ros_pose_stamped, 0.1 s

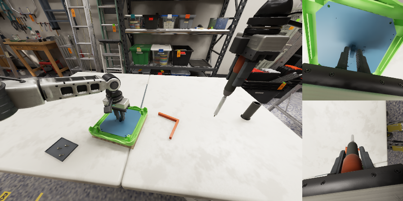R 389 -300 324, 0 0 -100, -97 25 0, 35. L 508 115 66, 0 0 -100, 37 93 0, 20. Base. Head -6 38. Camera 126 -9 468, 78 -8 -62, -10 -99 0
right_pose: {position: {x: 0.3893, y: -0.3003, z: 0.3243}, orientation: {x: -0.611, y: 0.792, z: -0.001, w: 0.001}}
right_gripper: {position: 0.0346}
left_pose: {position: {x: 0.5083, y: 0.1148, z: 0.0655}, orientation: {x: 0.190, y: 0.982, z: -0.002, w: 0.001}}
left_gripper: {position: 0.0197}
base: {forward: 0.0000, left: 0.0000, turn_left: 0.000}
head: {pan: -0.104, tilt: 0.664}

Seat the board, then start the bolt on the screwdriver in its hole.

right_pose: {position: {x: 0.3892, y: -0.3002, z: 0.3253}, orientation: {x: -0.611, y: 0.792, z: -0.001, w: 0.001}}
right_gripper: {position: 0.0004}
left_pose: {position: {x: 0.5082, y: 0.1147, z: 0.0671}, orientation: {x: 0.190, y: 0.982, z: -0.001, w: 0.000}}
head: {pan: -0.105, tilt: 0.664}
